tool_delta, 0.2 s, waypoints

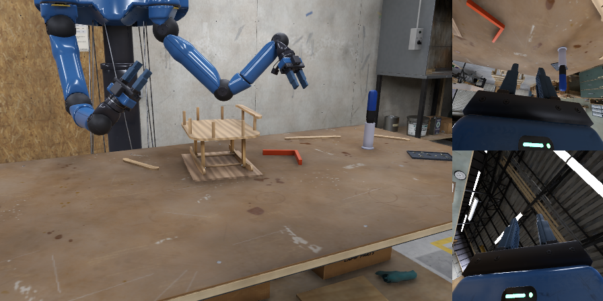R -266 74 1251, 63 -76 14, -70 -49 51, 38. L 302 157 1591, 32 77 -55, 86 1 51, 38. Base. Camera 406, 0 26 96, 100 0 0

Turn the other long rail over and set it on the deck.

R498500498500500500500 L499497499500500500500 B494515521
